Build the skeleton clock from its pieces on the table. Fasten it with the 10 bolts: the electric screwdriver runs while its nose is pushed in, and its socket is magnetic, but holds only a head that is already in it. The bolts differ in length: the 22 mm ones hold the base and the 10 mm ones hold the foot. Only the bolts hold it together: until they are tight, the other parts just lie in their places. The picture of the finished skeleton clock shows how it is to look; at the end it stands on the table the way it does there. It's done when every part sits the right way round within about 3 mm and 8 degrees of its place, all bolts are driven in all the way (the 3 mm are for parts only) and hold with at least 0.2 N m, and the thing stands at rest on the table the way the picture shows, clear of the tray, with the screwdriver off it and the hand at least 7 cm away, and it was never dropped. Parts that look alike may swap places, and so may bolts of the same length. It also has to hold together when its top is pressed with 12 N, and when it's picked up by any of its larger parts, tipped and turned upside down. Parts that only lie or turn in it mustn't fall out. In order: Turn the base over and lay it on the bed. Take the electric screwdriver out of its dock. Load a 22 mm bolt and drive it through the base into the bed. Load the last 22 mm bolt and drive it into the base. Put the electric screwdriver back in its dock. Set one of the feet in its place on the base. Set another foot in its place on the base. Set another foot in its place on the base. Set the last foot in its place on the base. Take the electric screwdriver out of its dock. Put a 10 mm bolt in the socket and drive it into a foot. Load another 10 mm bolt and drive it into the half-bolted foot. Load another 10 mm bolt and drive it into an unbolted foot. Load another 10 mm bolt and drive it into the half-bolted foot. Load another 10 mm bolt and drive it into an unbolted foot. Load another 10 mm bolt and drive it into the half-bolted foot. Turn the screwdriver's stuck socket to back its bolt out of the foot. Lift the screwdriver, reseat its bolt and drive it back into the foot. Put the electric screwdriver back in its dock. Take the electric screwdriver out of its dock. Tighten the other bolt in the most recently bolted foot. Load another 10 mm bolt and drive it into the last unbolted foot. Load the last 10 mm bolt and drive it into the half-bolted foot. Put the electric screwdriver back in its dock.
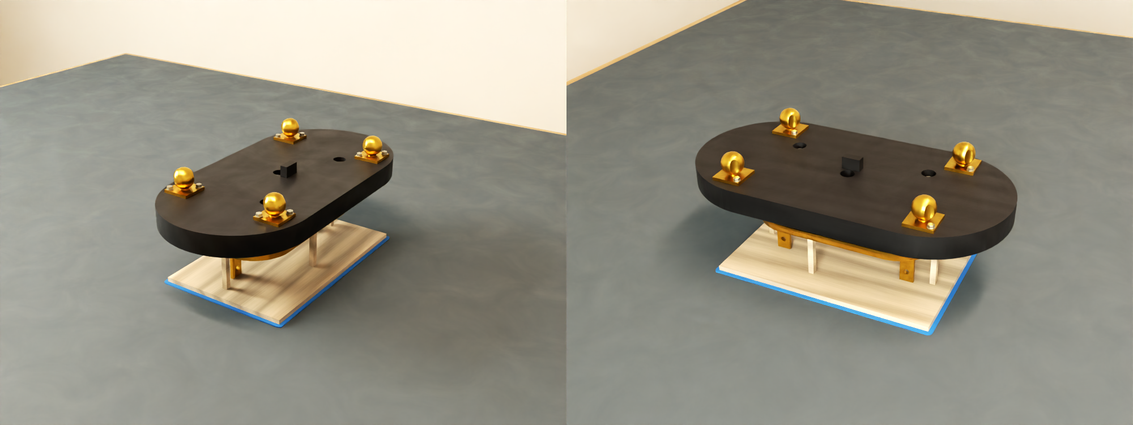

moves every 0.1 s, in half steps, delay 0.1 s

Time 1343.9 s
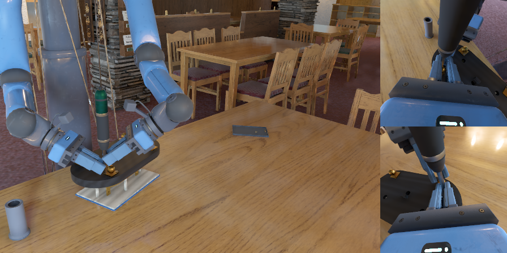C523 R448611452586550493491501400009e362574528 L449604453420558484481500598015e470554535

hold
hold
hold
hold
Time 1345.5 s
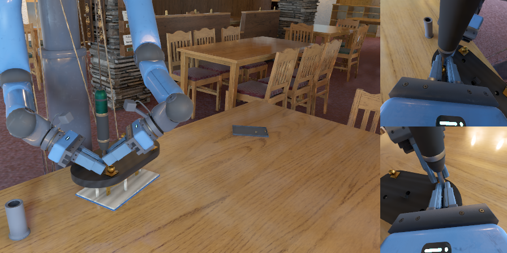C523 R448611452586550493491501400009e362574528 L449604453420558484481500598015e470554535

hold
hold
hold
hold
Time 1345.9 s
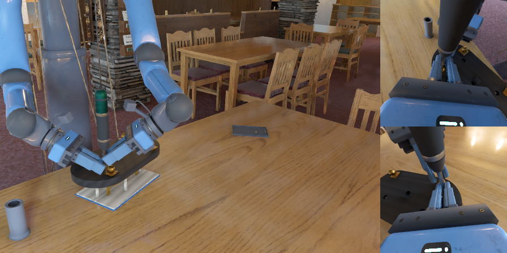C523 R448611452586550493491501400009e362574528 L449604453420558484481500598015e470554535

hold
hold
hold
hold
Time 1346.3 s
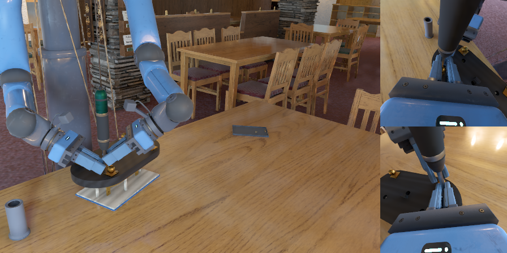C523 R448611452586550493491501400009e362574528 L449604453420558484481500598015e470554535

hold
hold
hold
hold
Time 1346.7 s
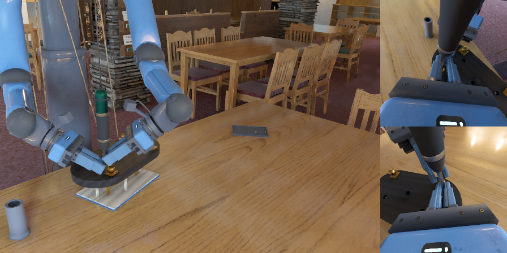C523 R448611452586550493491501400009e362574528 L449604453420558484481500598015e470554535

hold
hold
L500500502500500500485
hold
